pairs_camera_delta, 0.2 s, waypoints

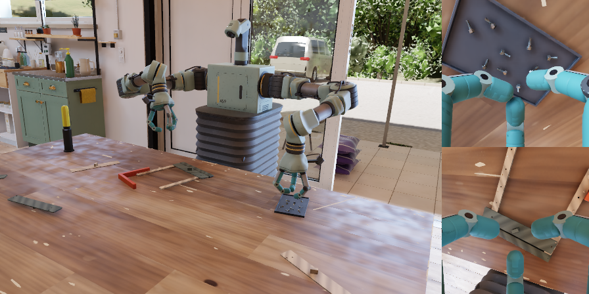R -212 -64 1403, 18 98 -9, -45 16 88, 34, tips 0 -25 132, 22 13 133, -21 12 132. L 232 157 1190, -3 95 30, 65 24 -72, 13, tips 0 21 138, 10 -5 126, -10 -6 126. Base. Camera 536, 3 -96 -29

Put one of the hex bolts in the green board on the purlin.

R: position x=+0 y=+0 z=+0 rotation rx=-0.2 ry=+0.1 rz=-0.5 grip=-1 thumb thumb_x=+0 thumb_y=+0 thumb_z=+0 index index_x=+0 index_y=+0 index_z=+0 middle middle_x=+0 middle_y=+0 middle_z=+0 | L: position x=+3 y=+12 z=+3 rotation rx=+0.4 ry=-20.5 rz=-6.3 grip=-3 thumb thumb_x=+0 thumb_y=-3 thumb_z=-8 index index_x=+2 index_y=-1 index_z=+2 middle middle_x=-2 middle_y=-1 middle_z=+2 | base forward=+0 left=+1 turn_left=+0.0
